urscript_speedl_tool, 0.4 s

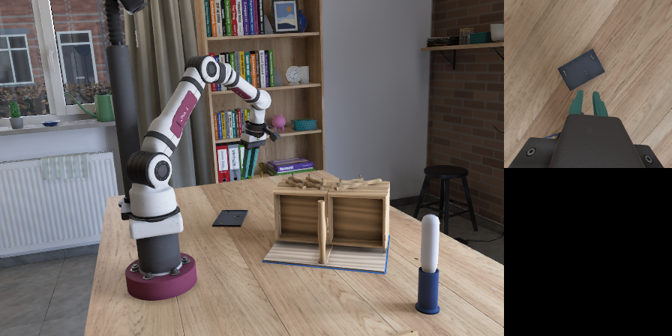R -35 360 1423, -21 97 13, 68 5 73, 18. Camera 523, -1 23 97, 100 6 0

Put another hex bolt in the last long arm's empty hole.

speedl(in_tool([0.032, 0.000, 0.101, 0.03, -0.13, -0.70]), a=5)
rq_move(197)
